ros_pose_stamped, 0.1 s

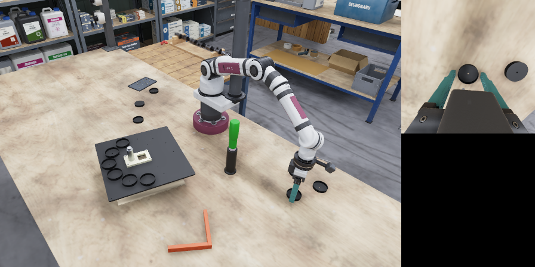R 85 518 19, 0 -1 -100, -93 -36 1, 61. Camera 798 796 810, -54 -58 -61, -74 67 1
pose: {position: {x: 0.0847, y: 0.5176, z: 0.0187}, orientation: {x: 0.823, y: -0.568, z: 0.001, w: 0.005}}
gripper: {position: 0.0611}

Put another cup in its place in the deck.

pose: {position: {x: 0.0848, y: 0.5190, z: 0.0117}, orientation: {x: 0.823, y: -0.568, z: -0.003, w: 0.004}}
gripper: {position: 0.0562}
